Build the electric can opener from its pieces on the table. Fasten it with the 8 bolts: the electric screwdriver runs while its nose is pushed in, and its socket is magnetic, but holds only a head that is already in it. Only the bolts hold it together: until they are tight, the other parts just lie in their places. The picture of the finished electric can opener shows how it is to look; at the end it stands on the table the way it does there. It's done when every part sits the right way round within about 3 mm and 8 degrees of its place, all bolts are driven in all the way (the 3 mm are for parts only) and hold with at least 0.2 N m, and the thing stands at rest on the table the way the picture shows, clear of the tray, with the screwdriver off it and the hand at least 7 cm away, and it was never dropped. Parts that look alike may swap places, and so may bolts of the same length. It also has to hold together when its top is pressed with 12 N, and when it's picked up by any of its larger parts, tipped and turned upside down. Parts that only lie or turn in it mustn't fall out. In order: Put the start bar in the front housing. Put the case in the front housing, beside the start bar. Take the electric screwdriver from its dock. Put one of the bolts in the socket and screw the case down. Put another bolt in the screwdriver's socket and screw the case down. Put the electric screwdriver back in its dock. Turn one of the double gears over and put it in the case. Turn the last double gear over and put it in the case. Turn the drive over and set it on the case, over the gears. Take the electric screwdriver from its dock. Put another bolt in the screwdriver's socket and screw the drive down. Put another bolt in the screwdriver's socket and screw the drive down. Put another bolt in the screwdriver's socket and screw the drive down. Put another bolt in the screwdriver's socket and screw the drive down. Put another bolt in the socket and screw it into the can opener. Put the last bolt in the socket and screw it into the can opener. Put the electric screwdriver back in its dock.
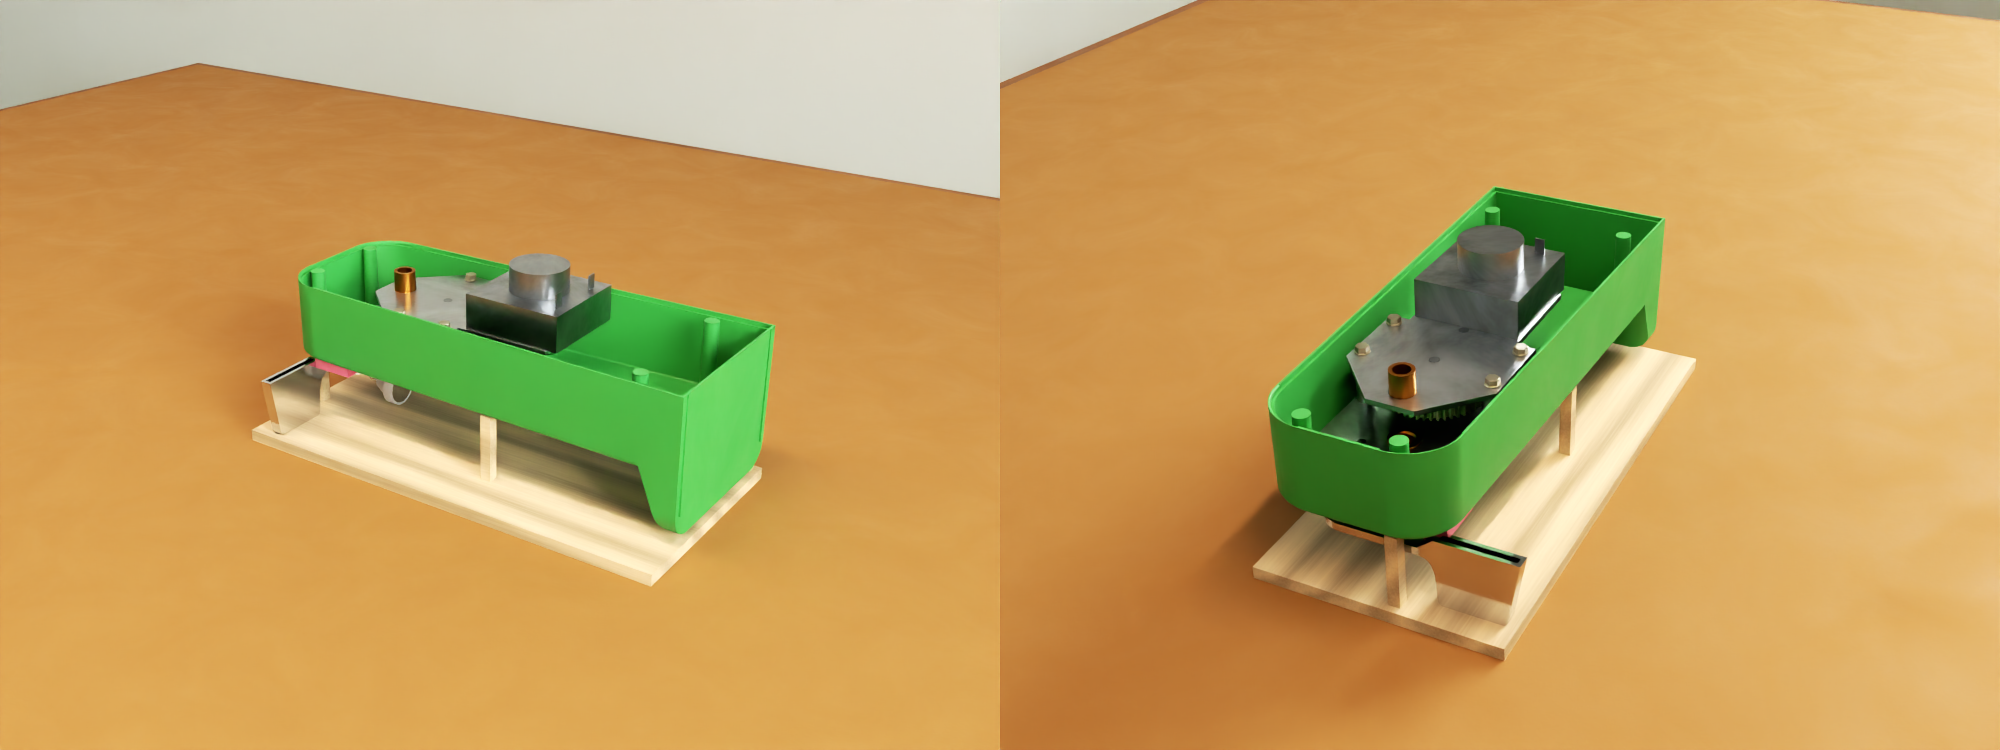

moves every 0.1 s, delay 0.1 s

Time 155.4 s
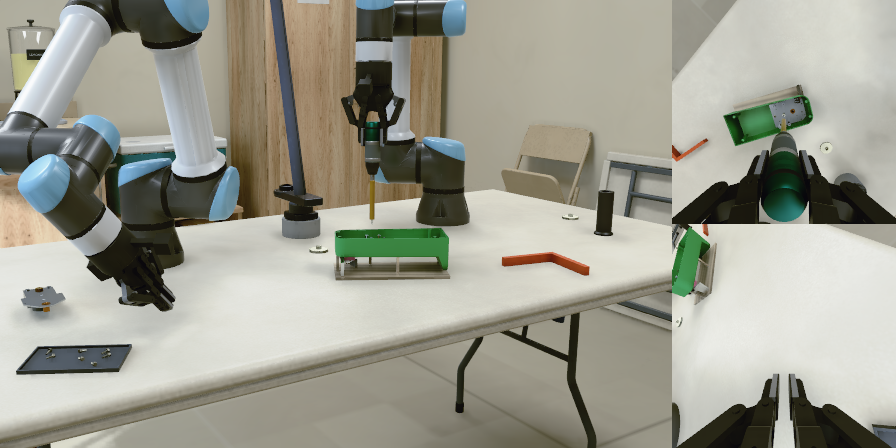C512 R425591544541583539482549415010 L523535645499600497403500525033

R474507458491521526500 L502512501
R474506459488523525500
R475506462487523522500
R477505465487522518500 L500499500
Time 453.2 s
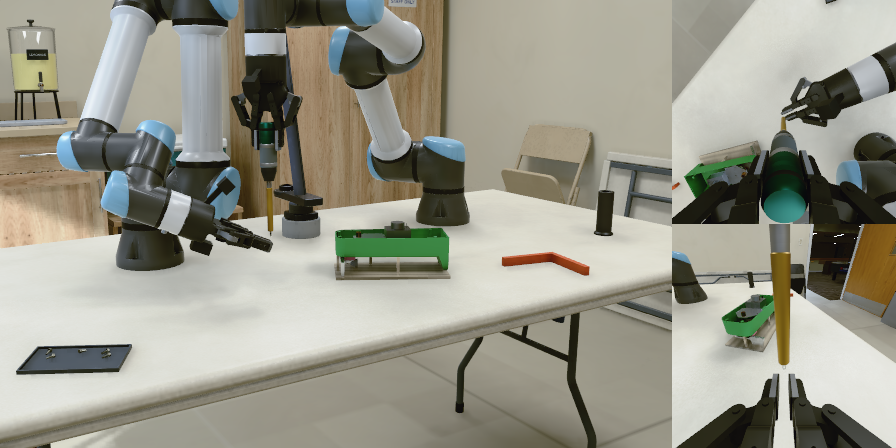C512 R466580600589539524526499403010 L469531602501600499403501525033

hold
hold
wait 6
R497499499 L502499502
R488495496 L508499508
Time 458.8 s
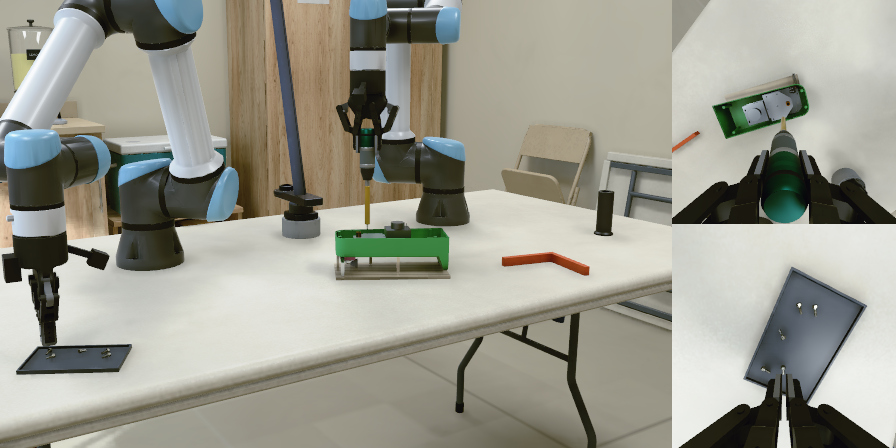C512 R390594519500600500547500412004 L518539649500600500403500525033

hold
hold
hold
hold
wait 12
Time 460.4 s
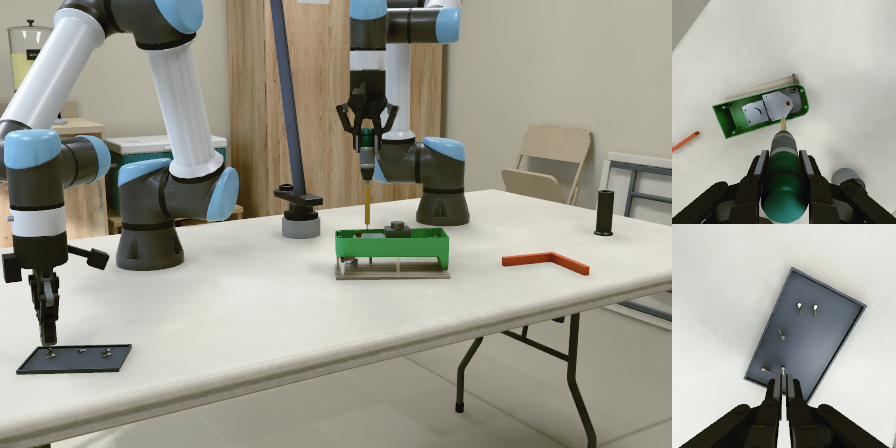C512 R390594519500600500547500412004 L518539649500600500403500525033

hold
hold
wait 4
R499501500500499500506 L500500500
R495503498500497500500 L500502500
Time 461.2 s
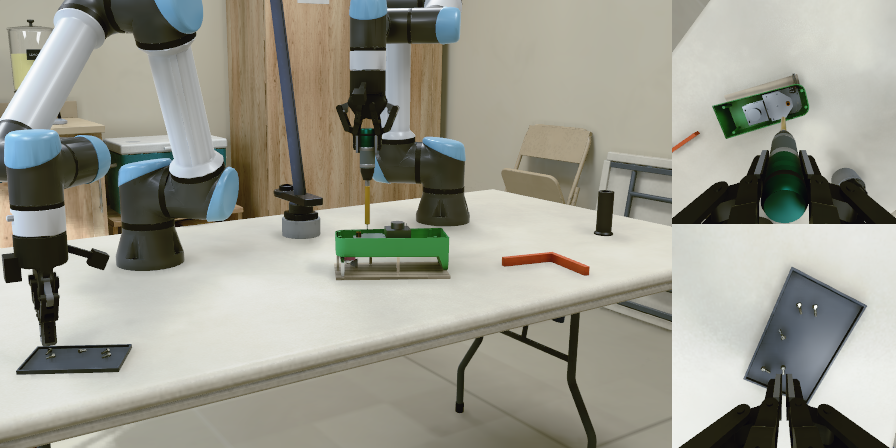C512 R390594519500600500547500412004 L518539649500600500403500525033

R493506496500496500500 L499504501
R496506497 L499504501
R499506499 L500503500
R500508500 L500502500
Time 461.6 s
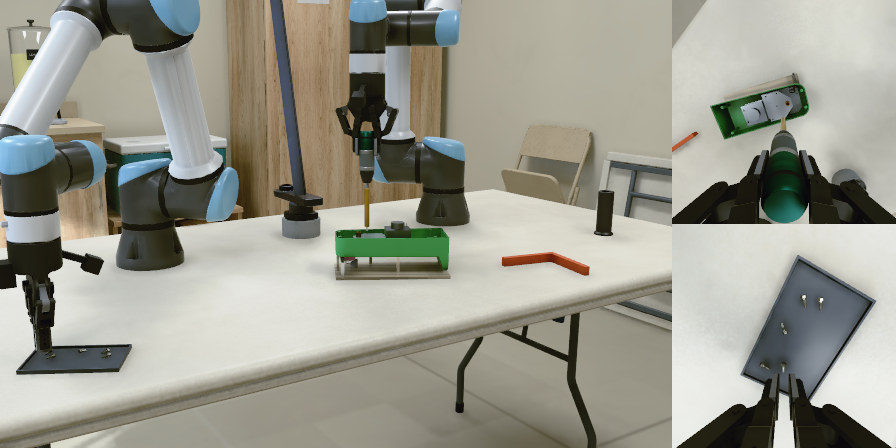C512 R388597518500600500550500414010 L518540649500600500403500525033

R500509500 L500502500
R500506500 L500502500
R500503500500500500503
R500501500500500500503 L500500500
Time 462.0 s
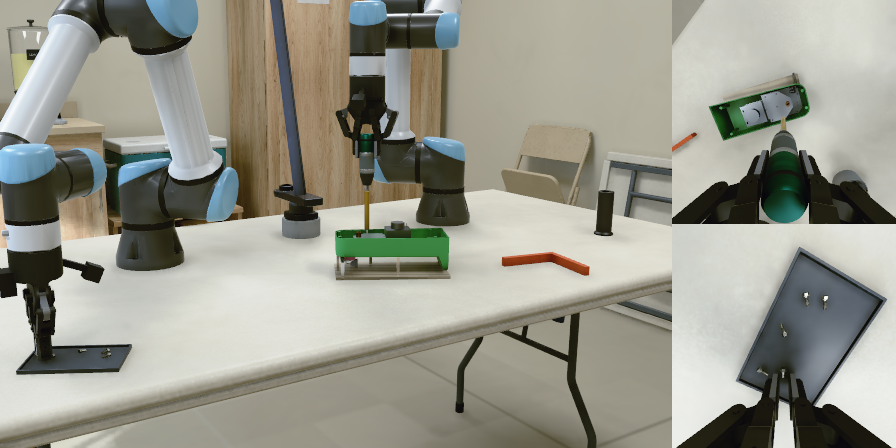C512 R388600518500600500550500414010 L518542649500600500403500525033

R500501500500500500494
hold
hold
hold
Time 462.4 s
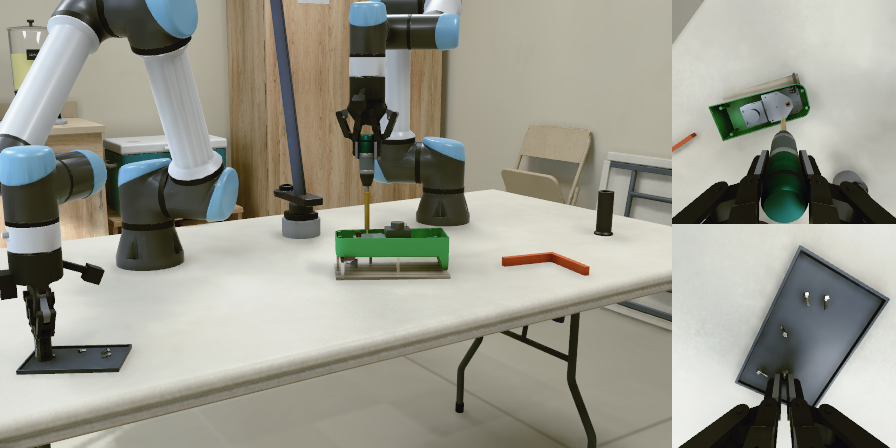C512 R388600518500600500550501414005 L518542649500600500403500525033

hold
hold
R501500501
hold
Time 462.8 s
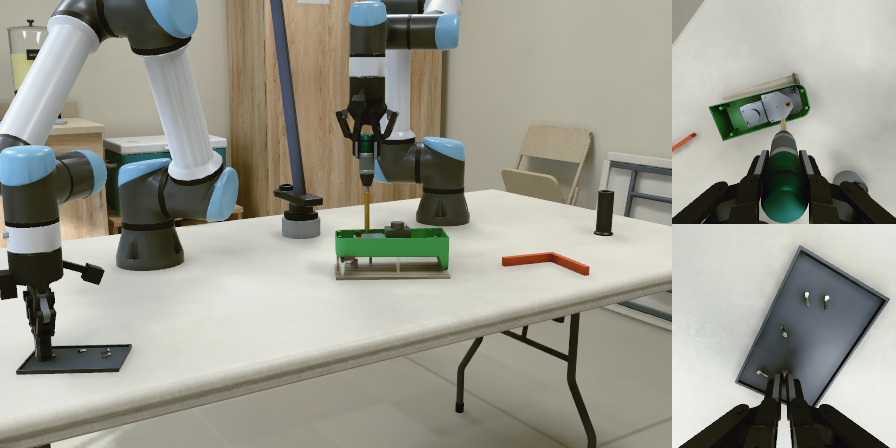C512 R388600518500600500550500414005 L518542649500600500403500525033

R501500501
R502501501
hold
hold
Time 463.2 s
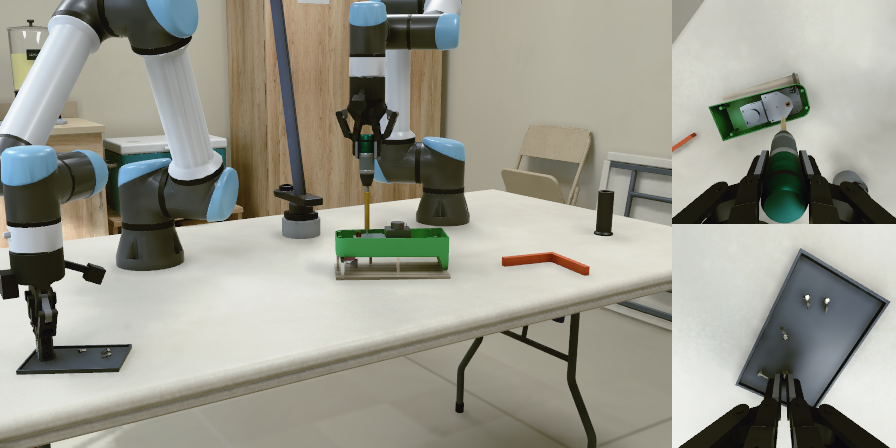C512 R389600519500600500550500414005 L518542649500600500403500525033

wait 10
R500500500500500500495 L500500500
L500502500
L500504500
L500504500
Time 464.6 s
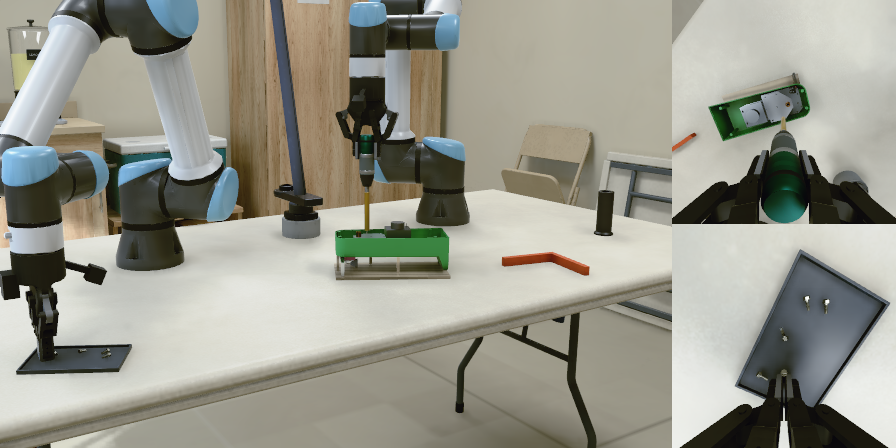C512 R389601519500600500550500414002 L518543649500600500403500525033

L500504500
L500506501501500500500
L501506501
hold
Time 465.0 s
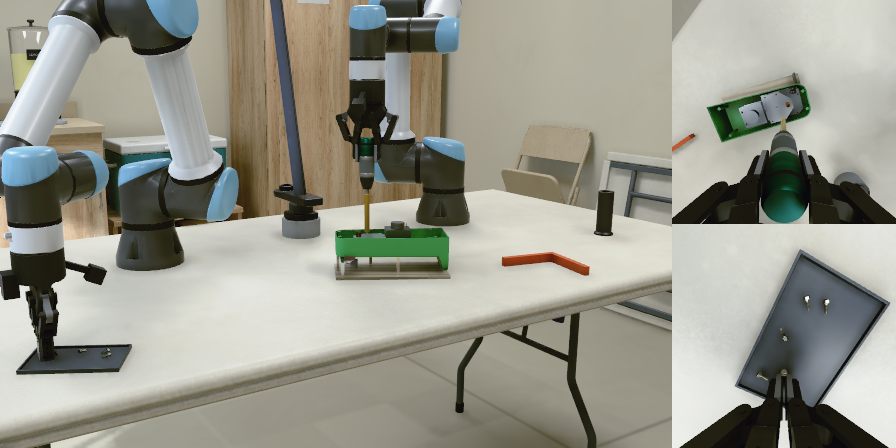C512 R389601519500600500550500414002 L518544649500600499403500525033

L500504501
hold
hold
hold
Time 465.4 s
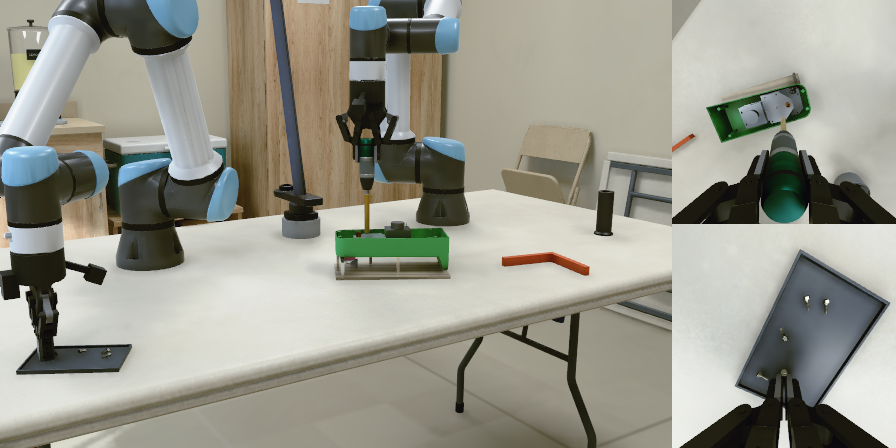C512 R389601519500600500550500414002 L518544649500600499403500525033

hold
L501505501
hold
hold
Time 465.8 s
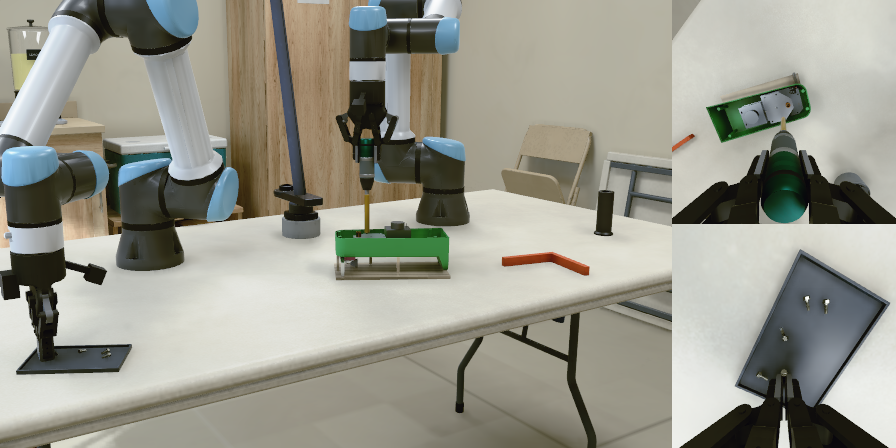C512 R389601519500600500550500414002 L518544649500600499403500525033

hold
L500505501
hold
L500505500
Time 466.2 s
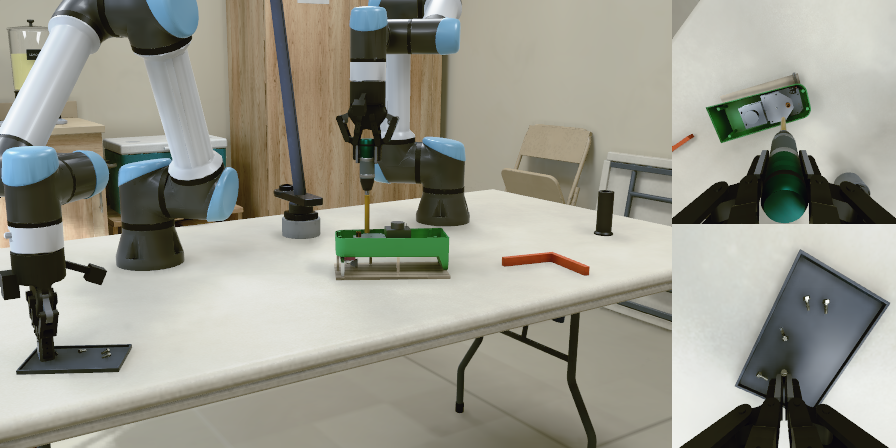C512 R389601519500600500550500414002 L518544649500600499403500525033

hold
L500505501
hold
hold
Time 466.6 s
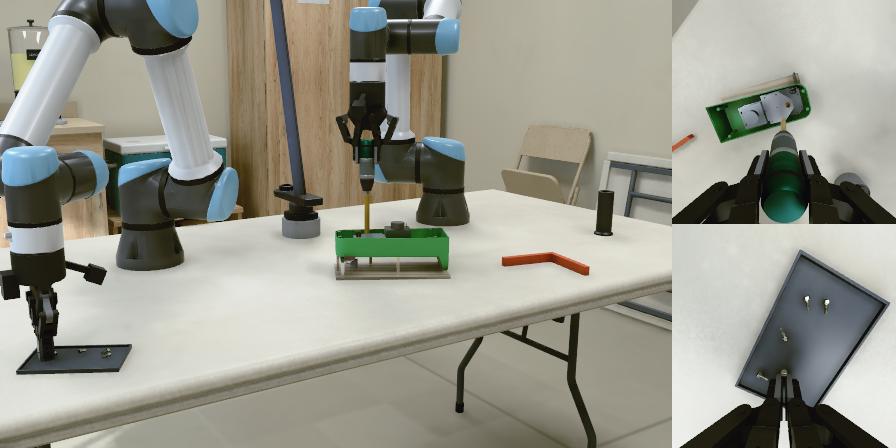C512 R389601519500600500550500414002 L518544649500600500403500525033

hold
L500505500
hold
hold
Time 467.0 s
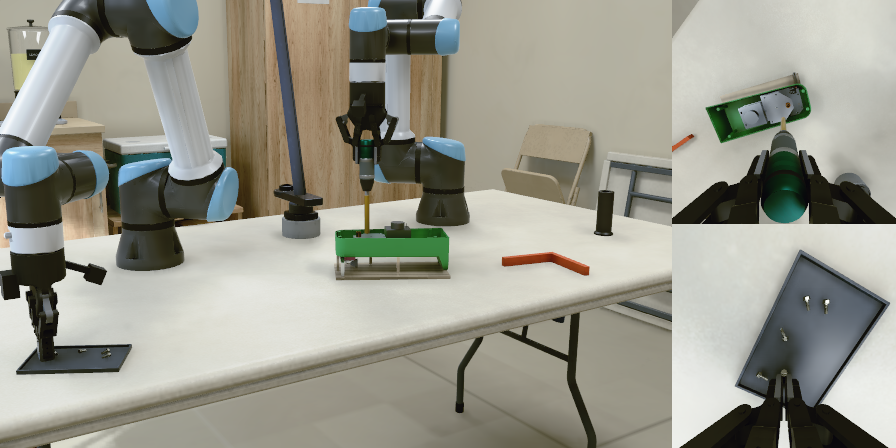C512 R389601519500600500550500414002 L518545649500600500403500525033

hold
L500505501
hold
hold
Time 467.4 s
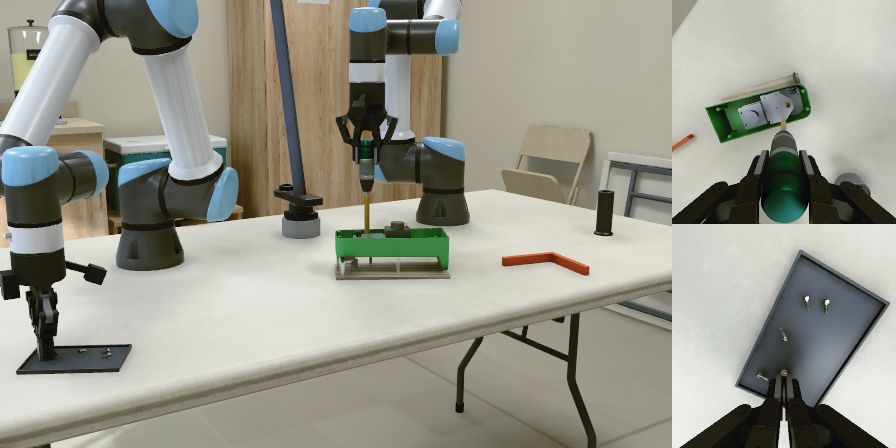C512 R389601519500600500550500414002 L518545649500600500403500525033

hold
hold
hold
hold
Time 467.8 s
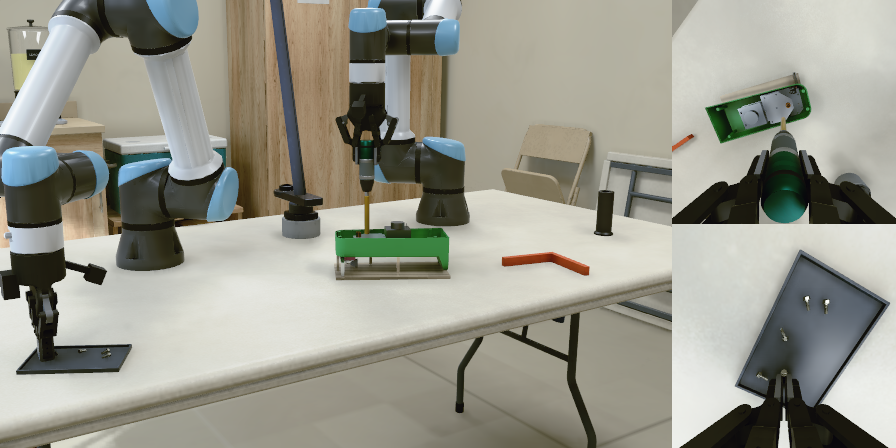C512 R389601519500600500550500414002 L518545649500600500403500525033

hold
hold
hold
hold
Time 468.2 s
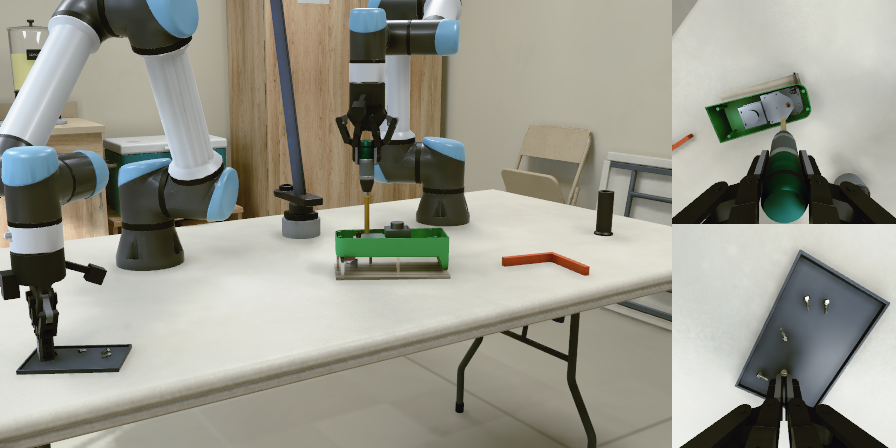C512 R389601519500600500550500414002 L518545649500600500403500525033

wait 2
L500503501
L500499501
L500498501
L500500501
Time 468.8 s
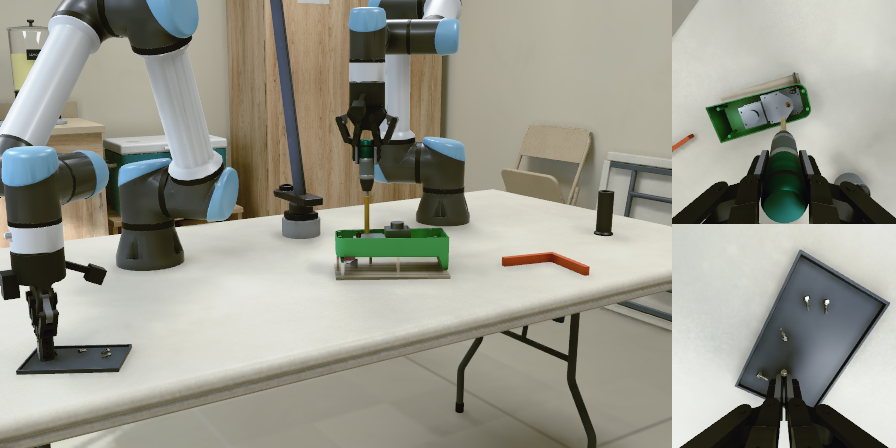C512 R389601519500600500550500414002 L518544649500600500403500525033

L500500501
hold
hold
hold
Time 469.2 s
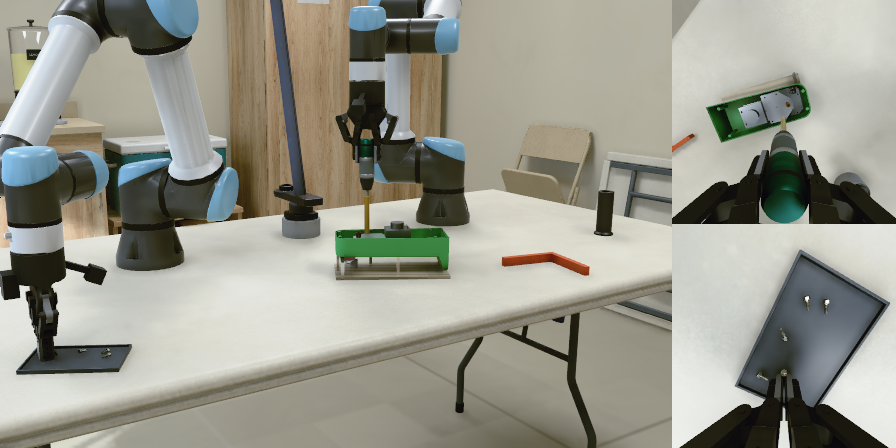C512 R389601519500600500550500414002 L518544649500600499403501525033

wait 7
R500492500
R500482501
R508477510503498496500
R519479521508496490500
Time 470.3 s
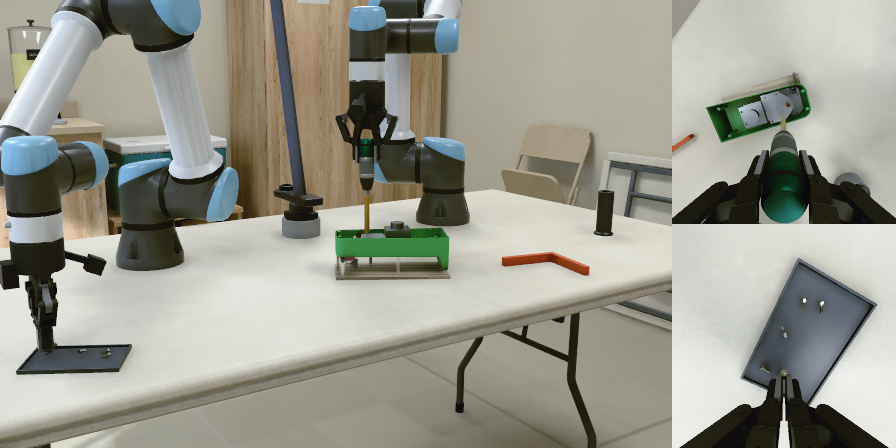C512 R390594521502600502551501414002 L518544649500600500403501525033

R528485531511496485500 L500499500
R533493538514496482500 L500496500
R536496541515496480500 L500490500
R537494540514497479500 L500483500
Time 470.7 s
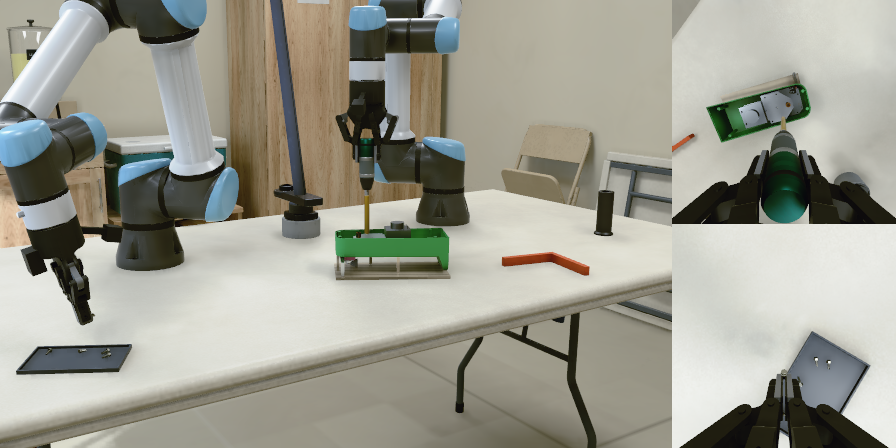C512 R403590536524595520557503418002 L518543649500600500403500525033

R538494541513498478500 L497473496
R537495541513499478500 L492465491
R537495540512501478500 L482470481
R535495539512502479500 L472485472
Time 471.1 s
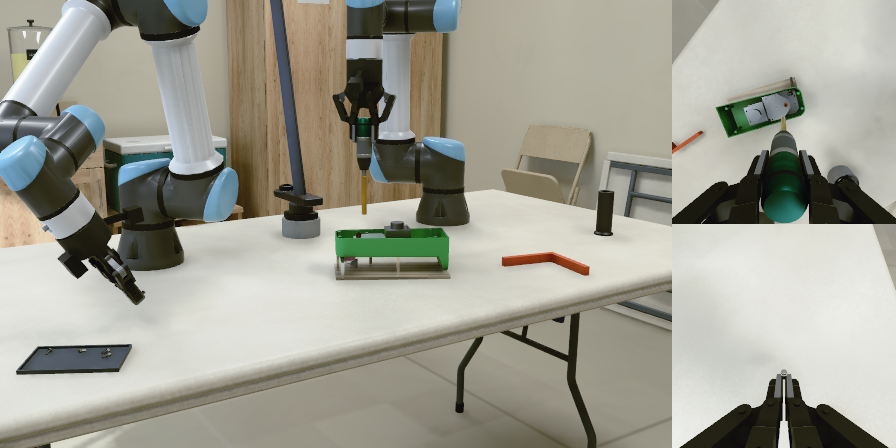C512 R419588554551578536558499419002 L514530645500600500403500525033

R534495538511504479500 L466495466
R533495538511505479500 L464497464
R534494538510506480500 L464497464
R536494539510507480500 L464497463
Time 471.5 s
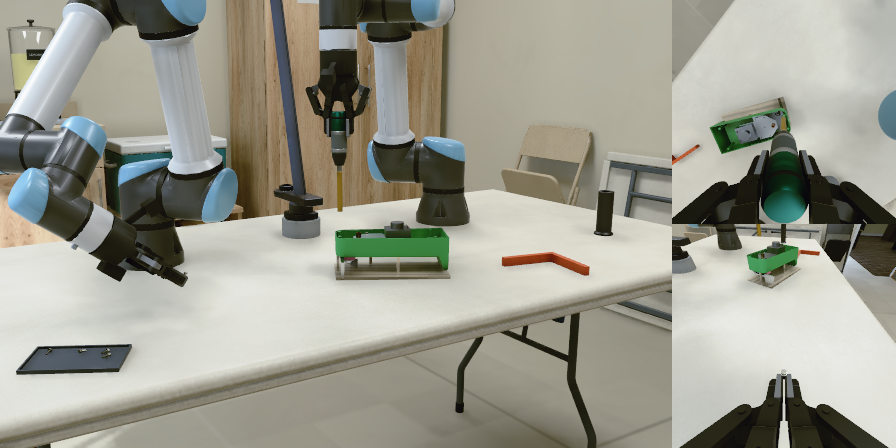C512 R434586571574553542552496415002 L499528630501600501403501525033

R535493539509509481500 L465498463
R534493538509510482500 L465499464
R535494538509511483500 L466498464
R537496538509511484500 L465498465
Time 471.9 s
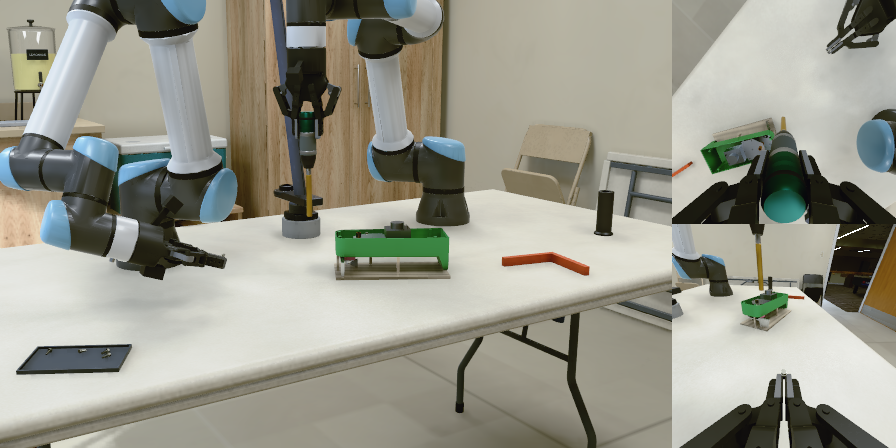C512 R450583587590526536538496408002 L483527614501600501403501525033

R536496533507510488500 L467499466
R533495525505507493500 L470502469
R528496517503504496500 L479507480
R522497511 L489513491
